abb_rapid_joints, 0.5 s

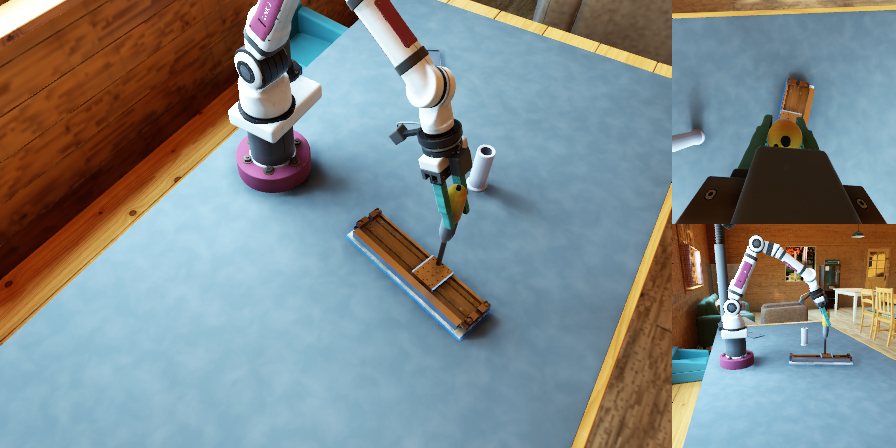R joints 7 19 107 -10 36 -7, 457 -60 196, 37 -5 -93, -15 -99 0, 34. Camera 606 -670 946, -33 51 -80, 84 55 0
MoveAbsJ [7.2,19.1,107.4,-10.2,36.4,-7.2], vmax, fine, tool0;
g_MoveTo 34.0;

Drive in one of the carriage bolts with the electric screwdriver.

MoveAbsJ [7.2,19.4,107.8,-9.8,35.7,-7.1], vmax, fine, tool0;
g_MoveTo 0.0;
